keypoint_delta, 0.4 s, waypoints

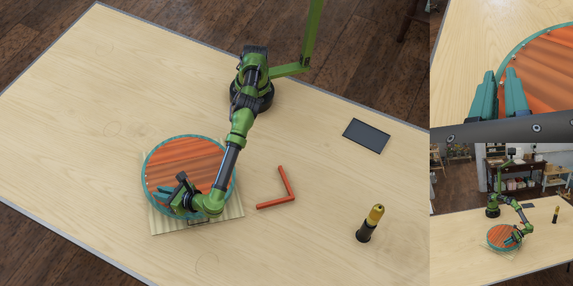R -180 1356 738, -77 46 44, 51 5 86, 15. Camera 1468, 0 83 56, 100 1 0

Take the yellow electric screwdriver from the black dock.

R553456493493532464589577519
